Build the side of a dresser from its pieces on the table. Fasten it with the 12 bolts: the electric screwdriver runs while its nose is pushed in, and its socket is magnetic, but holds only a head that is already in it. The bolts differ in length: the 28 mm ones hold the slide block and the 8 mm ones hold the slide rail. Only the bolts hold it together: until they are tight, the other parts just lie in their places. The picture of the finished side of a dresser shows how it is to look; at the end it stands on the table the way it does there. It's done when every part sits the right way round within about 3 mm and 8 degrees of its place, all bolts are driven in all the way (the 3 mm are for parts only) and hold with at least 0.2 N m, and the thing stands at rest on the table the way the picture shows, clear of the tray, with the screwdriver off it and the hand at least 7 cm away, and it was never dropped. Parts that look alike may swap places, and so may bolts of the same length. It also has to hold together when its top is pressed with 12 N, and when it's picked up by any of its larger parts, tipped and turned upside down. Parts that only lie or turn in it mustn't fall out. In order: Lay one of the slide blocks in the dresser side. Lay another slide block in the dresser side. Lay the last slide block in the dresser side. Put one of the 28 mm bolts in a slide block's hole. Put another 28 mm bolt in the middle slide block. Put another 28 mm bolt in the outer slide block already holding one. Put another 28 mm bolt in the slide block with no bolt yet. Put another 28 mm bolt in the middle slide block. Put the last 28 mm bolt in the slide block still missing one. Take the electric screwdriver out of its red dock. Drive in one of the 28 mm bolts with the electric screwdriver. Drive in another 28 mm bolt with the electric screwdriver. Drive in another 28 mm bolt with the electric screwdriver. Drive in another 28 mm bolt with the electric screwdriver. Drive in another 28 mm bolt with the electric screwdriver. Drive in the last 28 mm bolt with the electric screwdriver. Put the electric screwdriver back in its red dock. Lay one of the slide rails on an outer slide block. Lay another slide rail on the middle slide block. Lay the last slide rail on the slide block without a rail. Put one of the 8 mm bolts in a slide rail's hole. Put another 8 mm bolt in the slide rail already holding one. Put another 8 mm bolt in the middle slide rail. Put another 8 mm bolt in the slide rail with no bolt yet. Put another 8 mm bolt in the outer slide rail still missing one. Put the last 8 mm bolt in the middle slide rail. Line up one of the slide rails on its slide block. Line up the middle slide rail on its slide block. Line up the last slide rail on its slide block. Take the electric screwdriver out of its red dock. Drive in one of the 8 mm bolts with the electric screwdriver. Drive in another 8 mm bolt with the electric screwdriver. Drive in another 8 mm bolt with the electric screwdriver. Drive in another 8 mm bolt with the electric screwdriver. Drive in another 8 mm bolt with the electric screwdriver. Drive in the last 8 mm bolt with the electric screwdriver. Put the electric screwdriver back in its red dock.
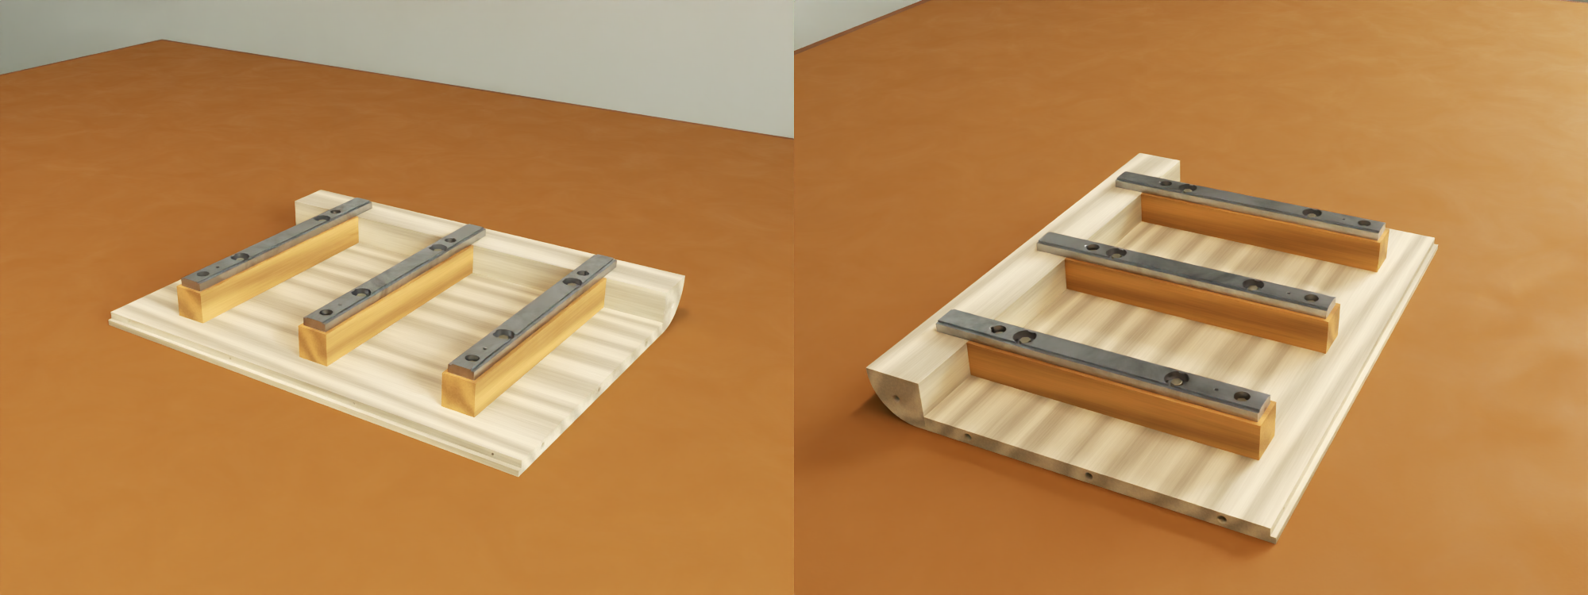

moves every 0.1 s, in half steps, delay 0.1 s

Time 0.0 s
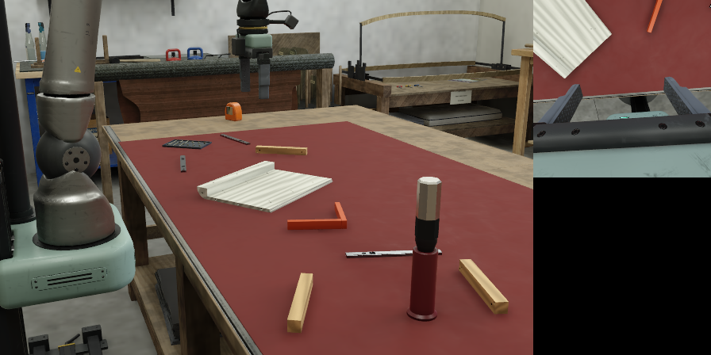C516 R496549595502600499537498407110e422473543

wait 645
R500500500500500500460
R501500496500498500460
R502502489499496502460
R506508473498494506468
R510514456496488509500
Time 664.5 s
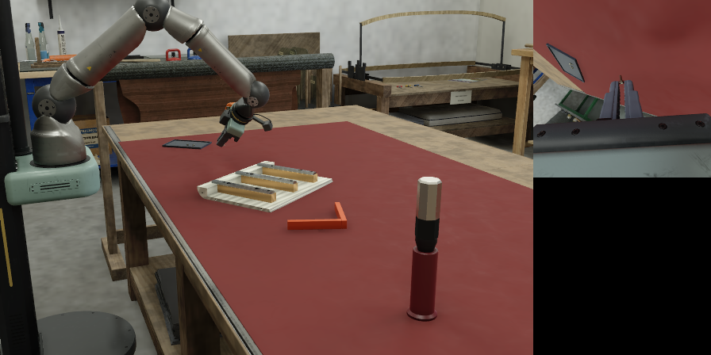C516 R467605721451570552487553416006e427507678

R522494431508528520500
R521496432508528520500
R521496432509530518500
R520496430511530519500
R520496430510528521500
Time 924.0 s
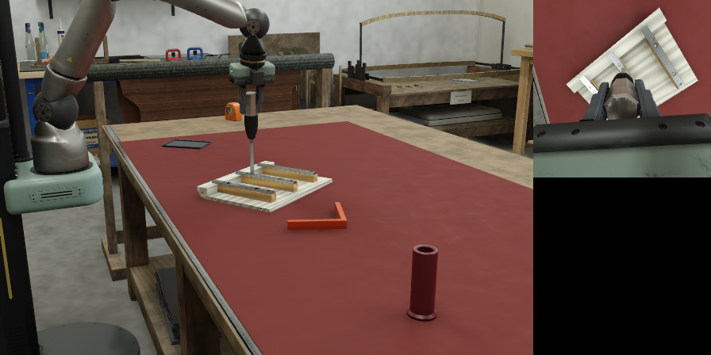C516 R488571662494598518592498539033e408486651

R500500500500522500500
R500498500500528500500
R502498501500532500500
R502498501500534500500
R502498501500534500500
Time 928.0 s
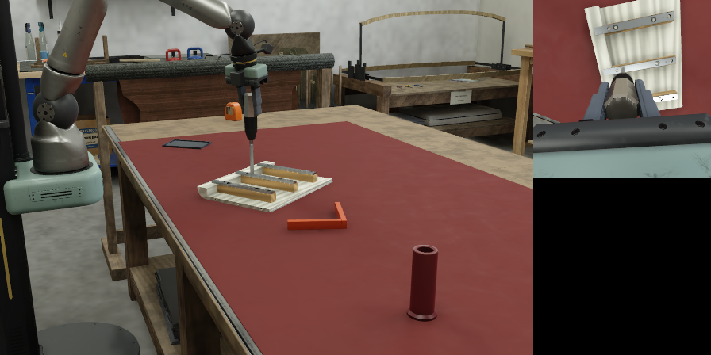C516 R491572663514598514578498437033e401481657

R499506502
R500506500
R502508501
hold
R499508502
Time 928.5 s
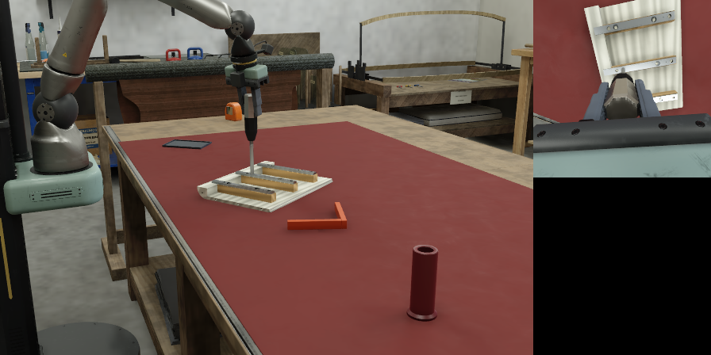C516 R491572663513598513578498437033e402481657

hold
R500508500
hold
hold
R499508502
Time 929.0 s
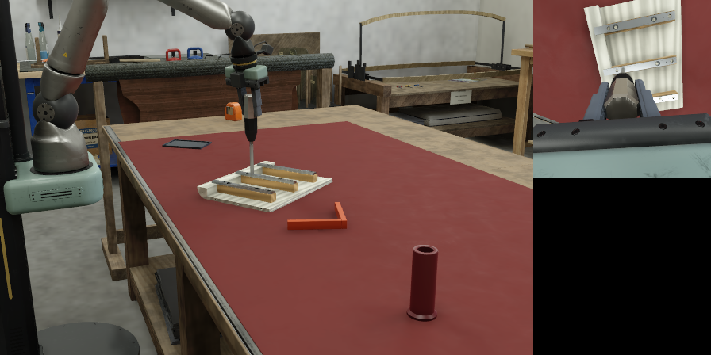C516 R491573663514598514578498437033e401481657

hold
R500508500
R500508500
R502510501
hold
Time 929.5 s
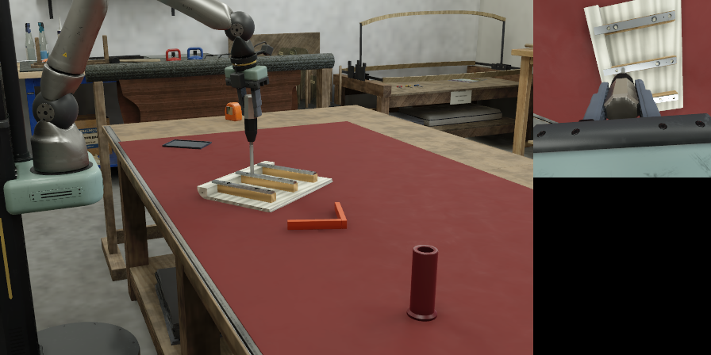C516 R491573663514598514578498437033e402481657

hold
R500510500
hold
hold
hold
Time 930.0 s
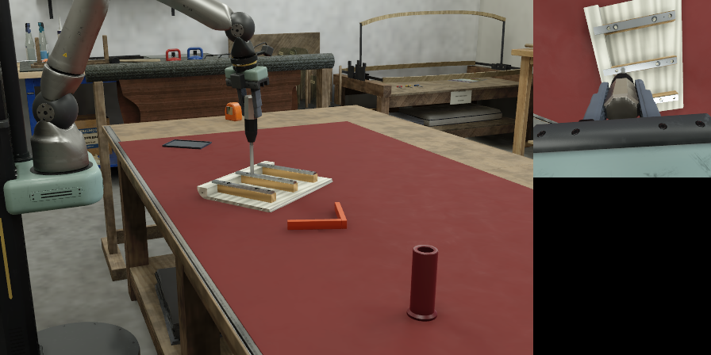C516 R491573663514598514578498437033e402481657

R499510502
hold
R502510501
R502510501
hold
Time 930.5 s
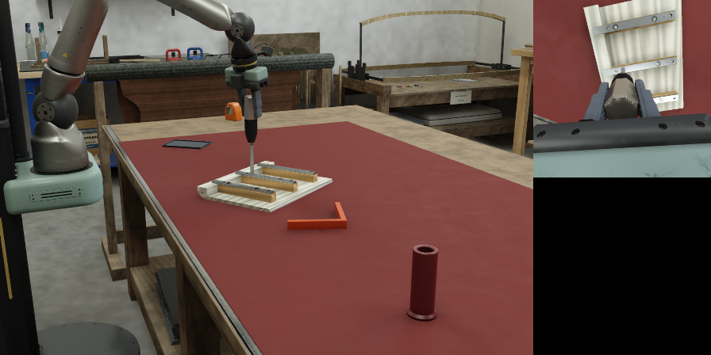C516 R492573663513598513578498437033e402481657

R500512500
hold
R500512500
hold
hold
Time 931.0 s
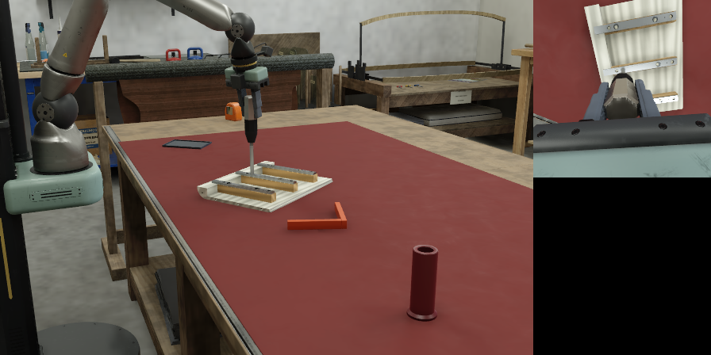C516 R491573663513598514578498438033e402481657

hold
hold
hold
hold
hold
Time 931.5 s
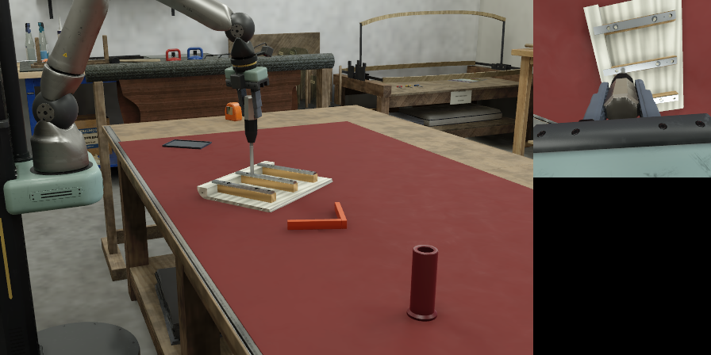C516 R491573663514598514578498437033e402481657

hold
hold
hold
hold
hold
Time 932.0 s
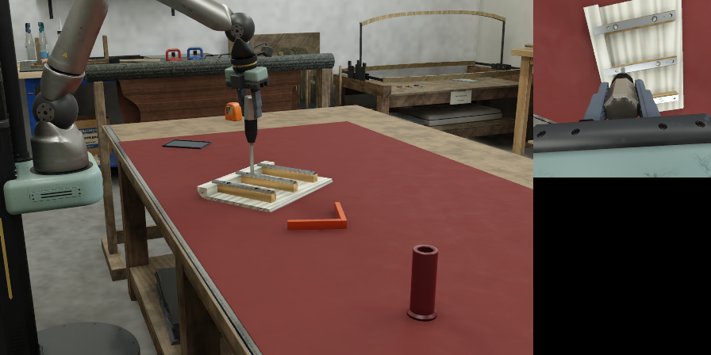C516 R491573663514598514578498437033e402481657

hold
hold
hold
hold
hold
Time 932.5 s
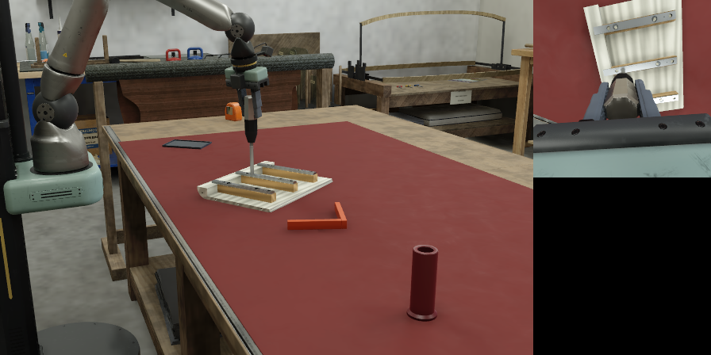C516 R491573663514598514578498437033e402481657

hold
hold
hold
hold
hold
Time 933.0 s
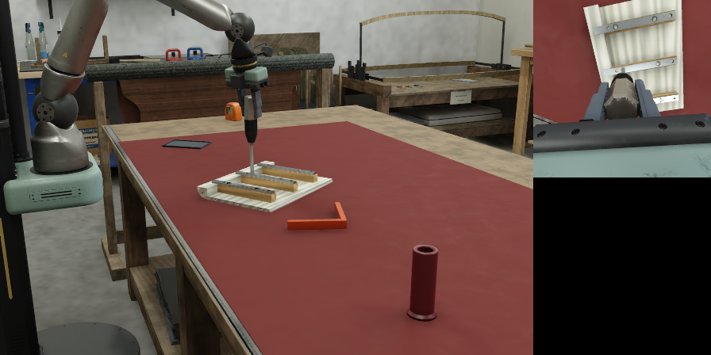C516 R491573663514598514578498437033e402481657

hold
hold
hold
hold
hold
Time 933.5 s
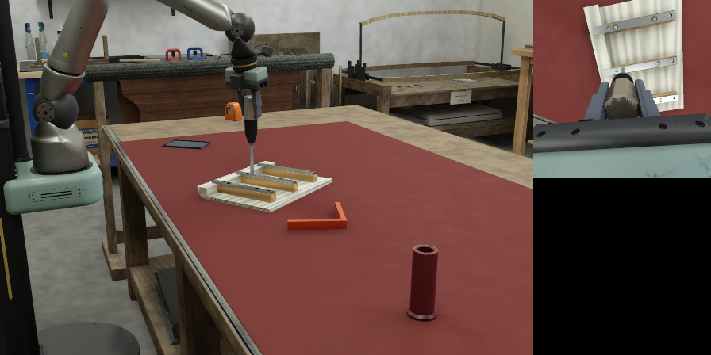C516 R491573663514598514578498437033e402481657

hold
hold
hold
hold
hold
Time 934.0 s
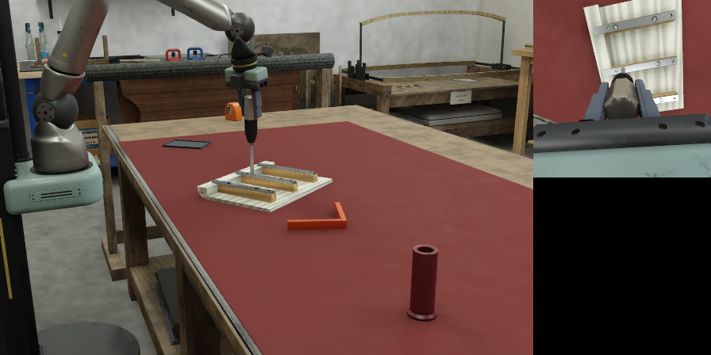C516 R491573663514598514578498437033e402481657

hold
hold
hold
hold
hold
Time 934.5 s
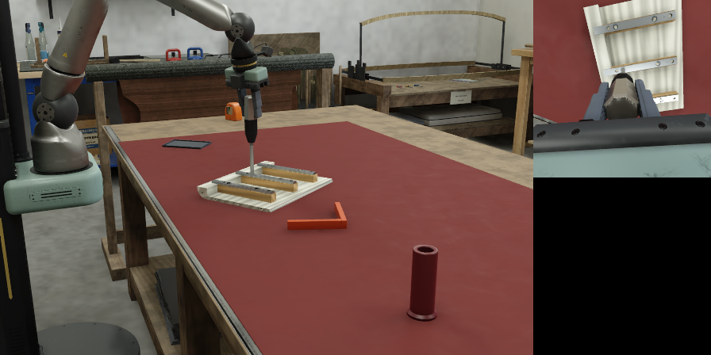C516 R491573663514598514578498437033e402481657

hold
hold
hold
hold
hold
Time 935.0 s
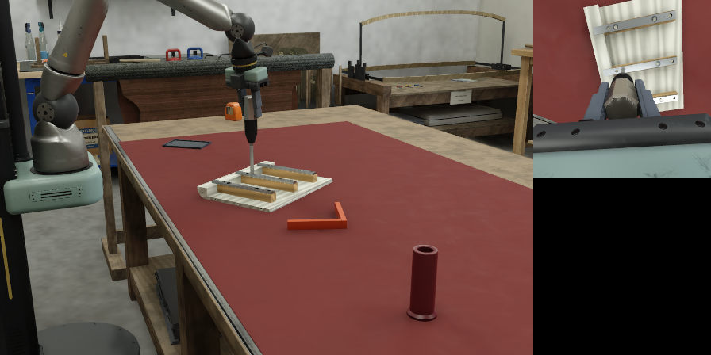C516 R491573663514598514578498437033e402481657

hold
hold
hold
hold
hold
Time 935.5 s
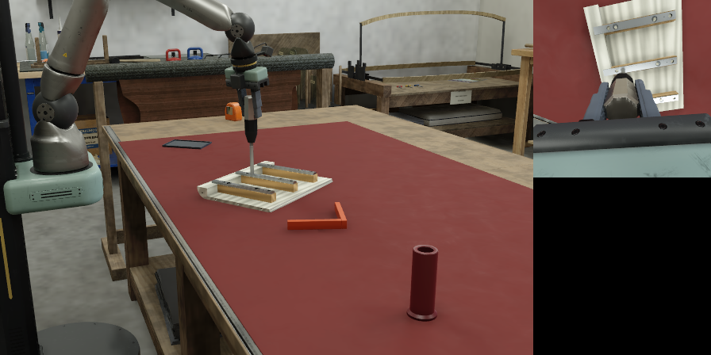C516 R491573663514598514578498437033e402481657

hold
hold
hold
hold
hold
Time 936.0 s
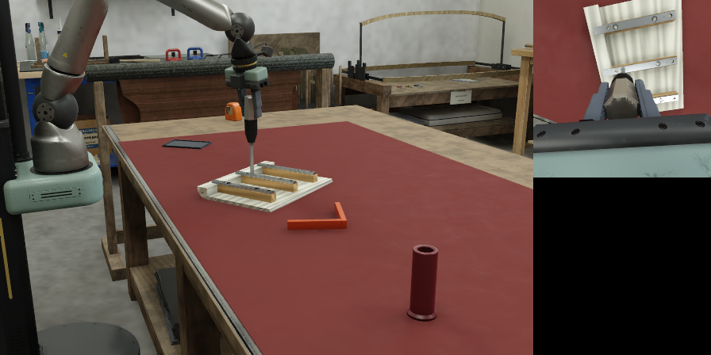C516 R491573663514598514578498437033e402481657

hold
hold
hold
hold
hold
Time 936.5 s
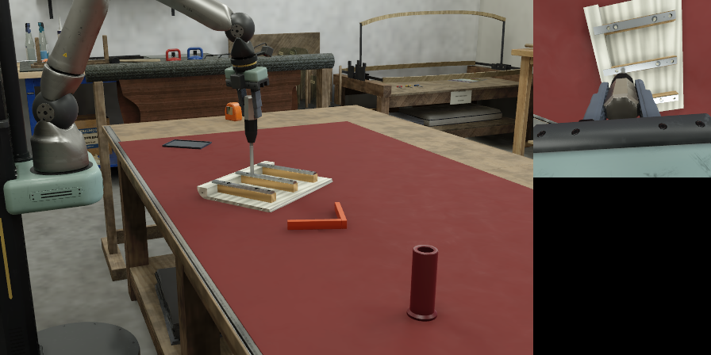C516 R491573663514598514578498437033e402481657

hold
hold
hold
hold
hold
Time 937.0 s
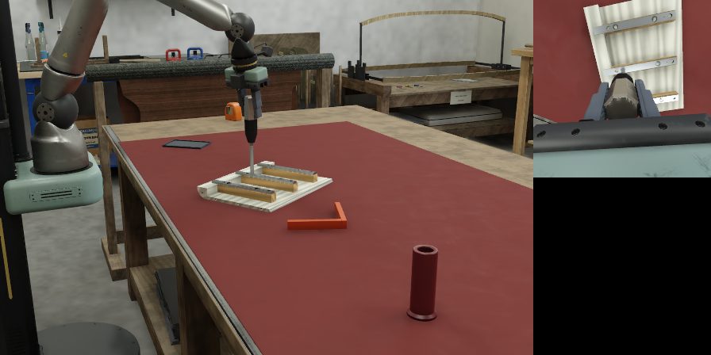C516 R491573663514598514578498437033e402481657

hold
hold
hold
hold
R500510500
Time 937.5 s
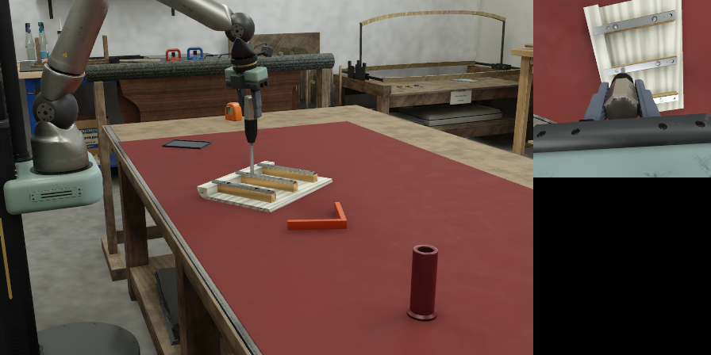C516 R491573663514598514578498437033e402481657

R500506500
R499502502
R499496502
R500494500
R500492500
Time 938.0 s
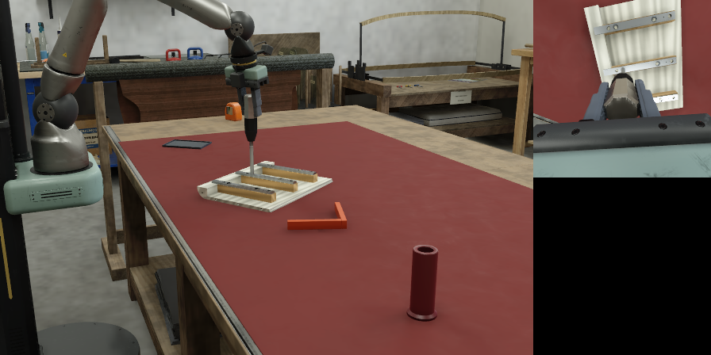C516 R491572663514598513578498437033e401481657

R500486500
R500482500
R500484500
R507484497500498500500
R512480493500494500500
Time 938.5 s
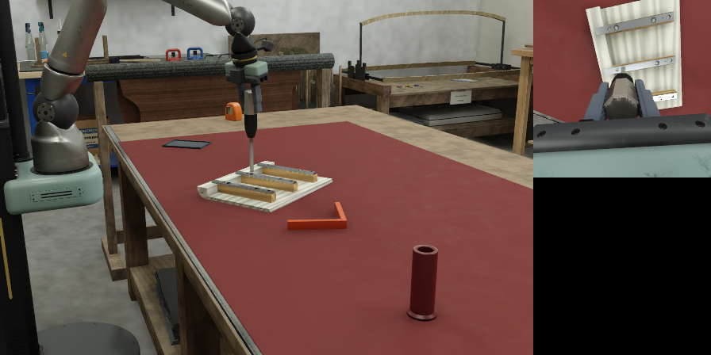C516 R492569663513598514578498438033e401481657

R528480483500486500500
R547480473501480498500
R558488467500474500500
R562498464500470500500
R556510470501476498500
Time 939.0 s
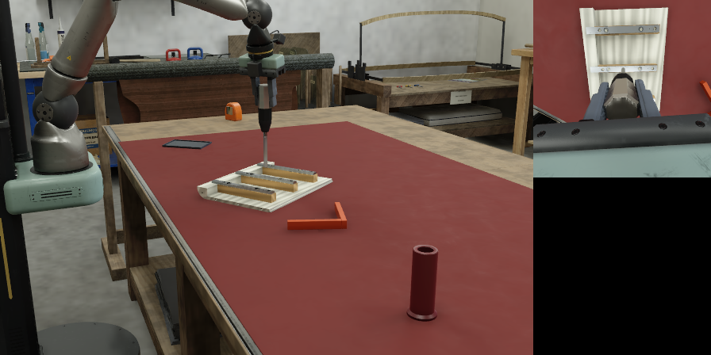C516 R504565655510598516589499455033e413488652

R540518476499484497500
R522514488498490499500
R509510494
R501504498
hold
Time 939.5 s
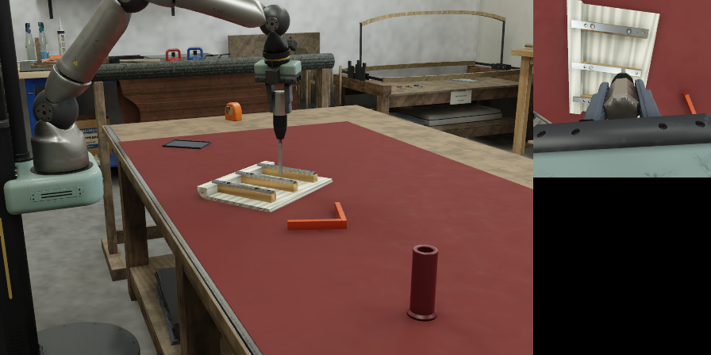C516 R510569652509598517593498463033e419493650

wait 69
R499500497
R496500495
R496502492
R496502492
R497504493
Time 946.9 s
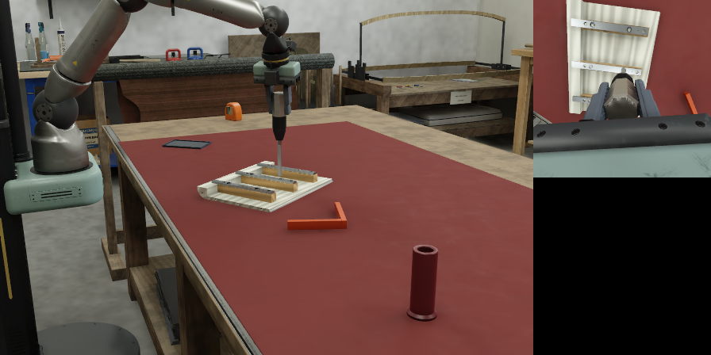C516 R509570651509598517593498462033e418493649

R498502496
R500502500
R500502500500502500500
R500502500500508500500
R500500500500518500500
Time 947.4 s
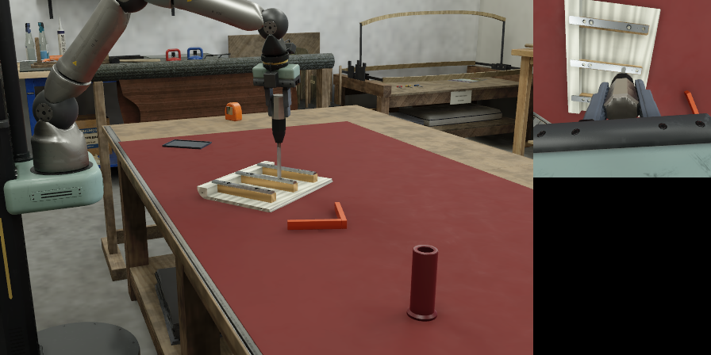C516 R509571650509598517592498461033e418493649

R500498500500528500500
R500498500500534500500
R501498498500534500500
R501498498500534500500
R501498498500534500500
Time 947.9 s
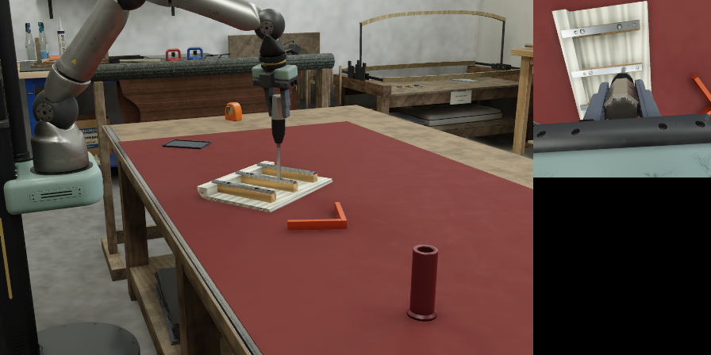C516 R510571650513598514578498437033e417491652

R500498500500534500500
R502498501500534500500
R501498498500534500500
R501498498500534500500
R501498498500534500500
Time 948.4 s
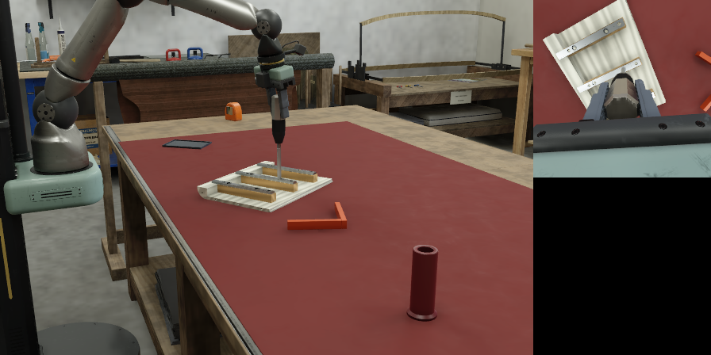C516 R511571650517598508553498415033e415490655

R500498500500534500500
R498498499500534500500
R499498497500534500500
R501498498500532500500
R500496500500530500500
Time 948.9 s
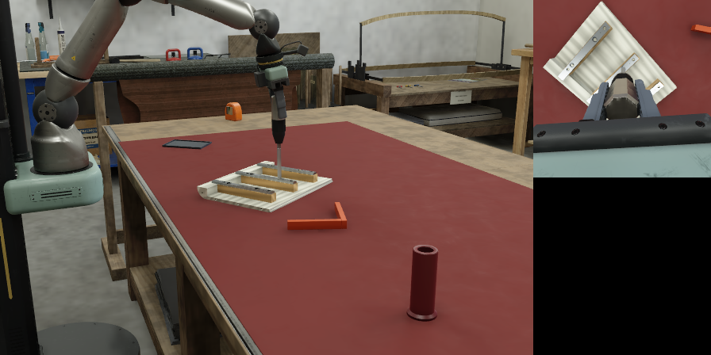C516 R512572649519598502523498403033e415489659

R500496500500524500500
R501498498
R504500498
R502498497500500500500
R501498498
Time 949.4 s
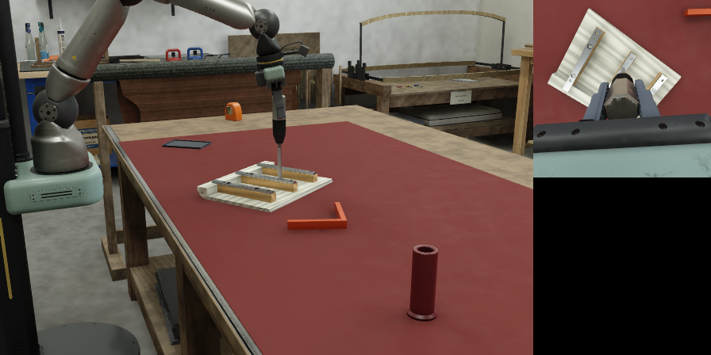C516 R512572649519598500510498400033e415489660

hold
hold
hold
hold
hold
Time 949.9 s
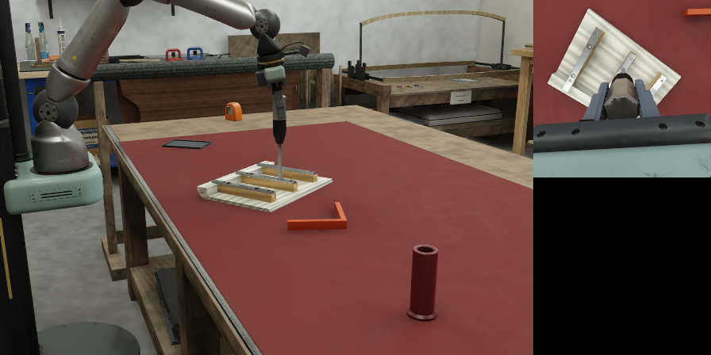C516 R512572649519598500510498400033e415489660

hold
hold
hold
hold
R500500500
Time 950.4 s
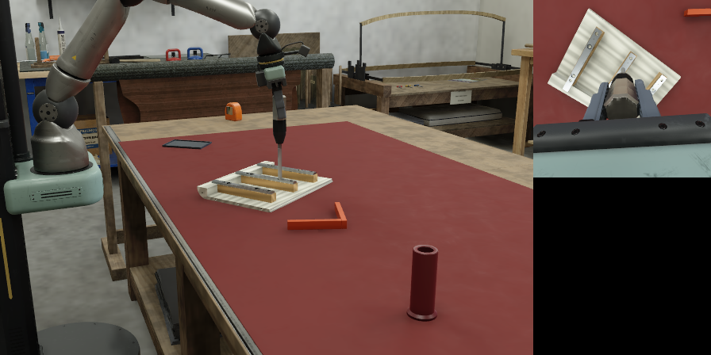C516 R512572649519598500510498400033e415489660

hold
hold
R499502502
hold
R500506500
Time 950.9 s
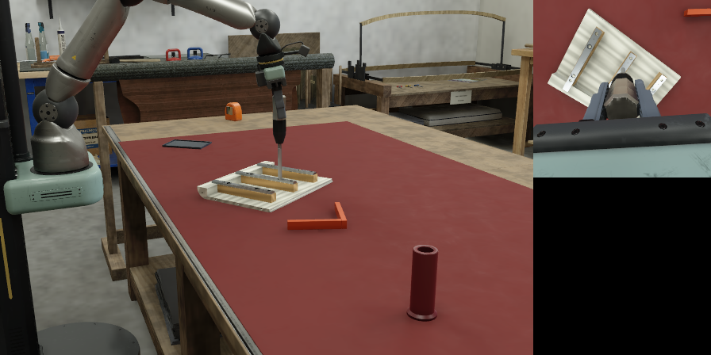C516 R512572649519598499510498400033e415489660

hold
R500508500
R500508500
R500508500
R501508498
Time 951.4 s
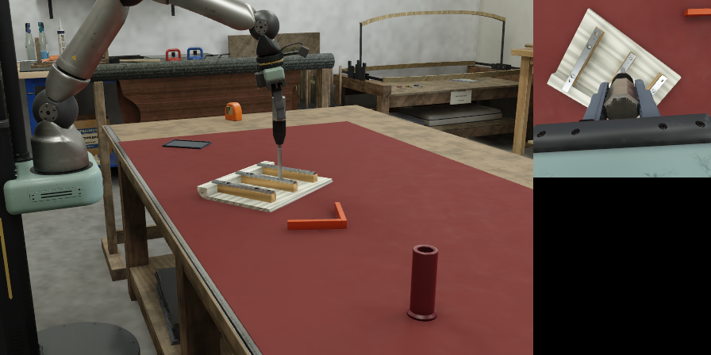C516 R512572649519598500510498400033e415489660

hold
R502508501
hold
hold
R501508498
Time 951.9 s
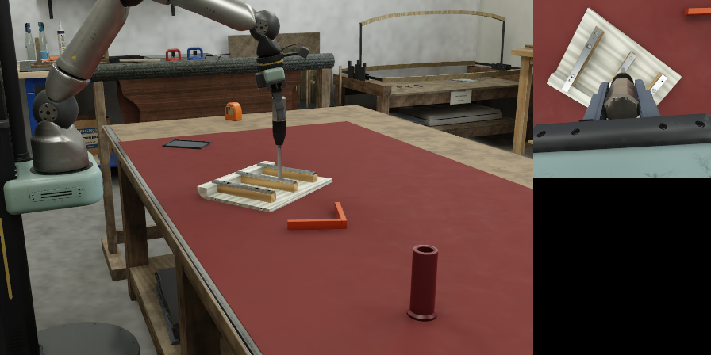C516 R512572649519598499510498400033e415489660

hold
R501510498
hold
hold
R502508501
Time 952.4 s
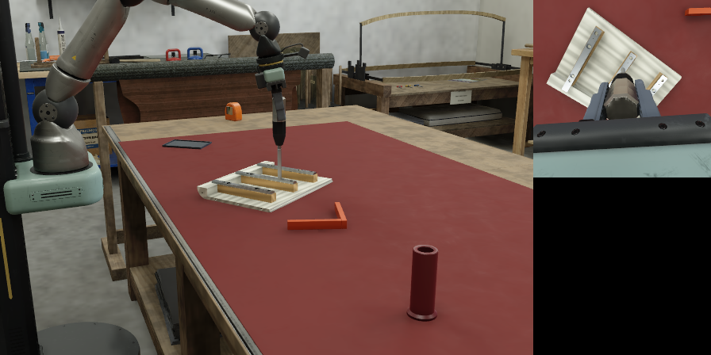C516 R512573649519598500510498400033e415489660

R502510501
hold
hold
R500510500
hold
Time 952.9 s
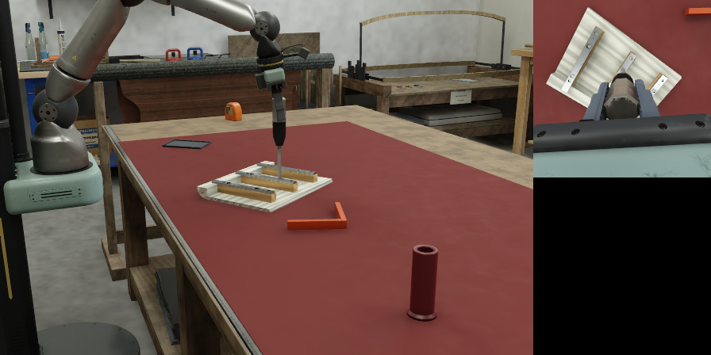C516 R512573649519598500510498400033e416489660

R500510500
hold
R502510501
R502512501
hold
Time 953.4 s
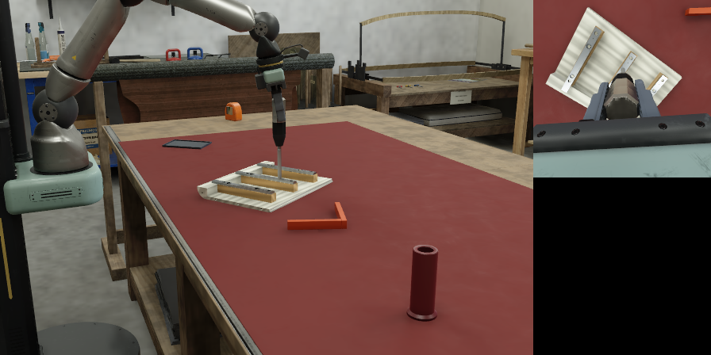C516 R512573649519598499510498400033e416489660

hold
hold
R500512500
hold
hold
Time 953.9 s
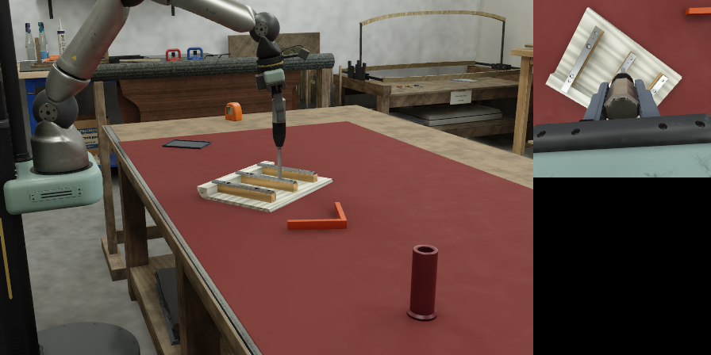C516 R512573649519598499510498400033e415489660

R502512501
R503512499501502498500
hold
hold
hold
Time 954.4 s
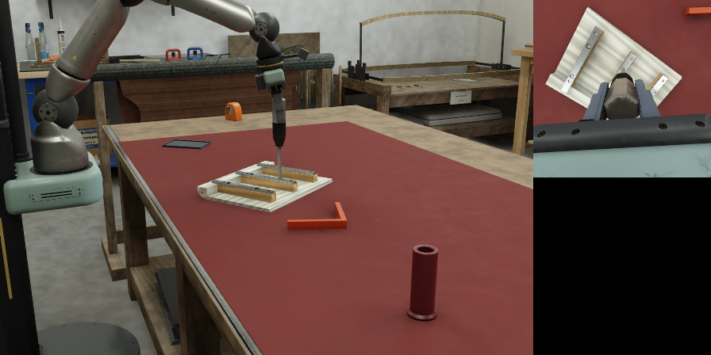C516 R512574649519598499509498400034e416489660

hold
hold
hold
hold
hold
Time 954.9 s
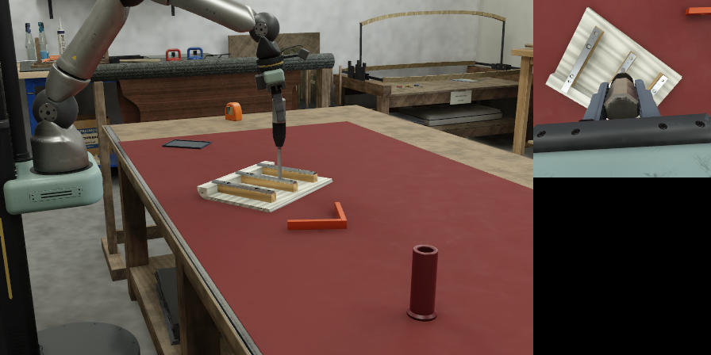C516 R512574649519598499509498400034e416489660

hold
hold
hold
hold
hold
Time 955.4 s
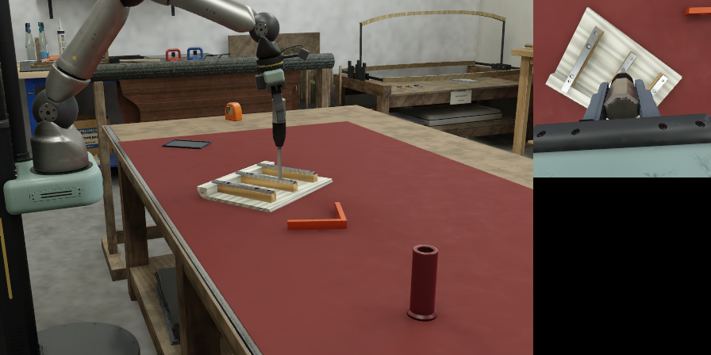C516 R512574649519598499509498400034e416489660

hold
hold
hold
hold
hold
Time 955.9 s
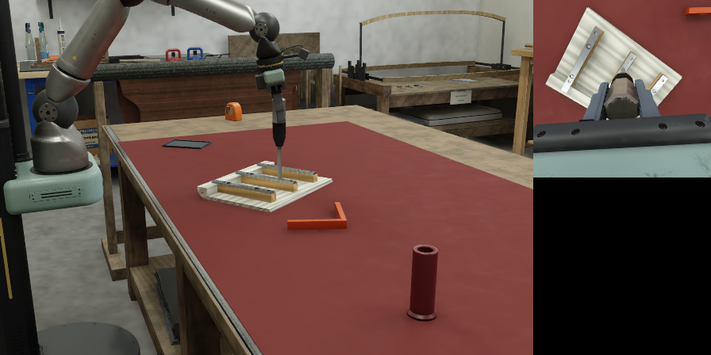C516 R512574649519598499509498400034e416489660

hold
hold
hold
hold
hold
